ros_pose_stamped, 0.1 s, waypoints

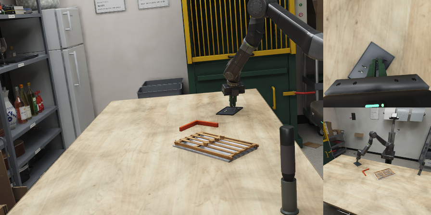R 471 -512 794, 7 -33 -94, -98 -21 0, 6. Base. Camera 612 1558 1312, 11 -97 -24, -99 -9 -11
pose: {position: {x: 0.4709, y: -0.5125, z: 0.7941}, orientation: {x: 0.768, y: -0.617, z: 0.133, w: 0.109}}
gripper: {position: 0.0062}
base: {forward: 0.0000, left: 0.0000, turn_left: 0.000}

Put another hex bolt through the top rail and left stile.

pose: {position: {x: 0.4930, y: -0.4690, z: 0.8324}, orientation: {x: 0.828, y: -0.524, z: 0.136, w: 0.147}}
gripper: {position: 0.0045}
base: {forward: 0.0000, left: 0.0006, turn_left: 0.000}
